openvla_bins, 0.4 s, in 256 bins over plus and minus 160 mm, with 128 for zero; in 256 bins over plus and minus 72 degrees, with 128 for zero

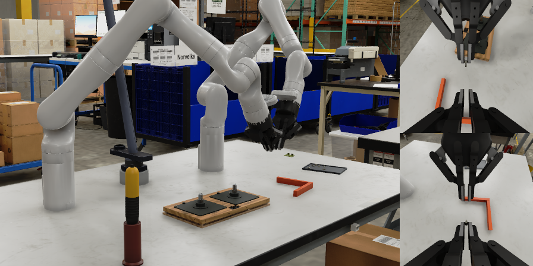R 219 37 1755, 32 65 69, 87 9 -49, 6. L 264 31 1836, -29 89 -35, -87 -9 49, 8. Camera 1275, 1 -98 -18

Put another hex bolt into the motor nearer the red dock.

90 150 89 102 118 136 0 169 132 178 137 139 118 27
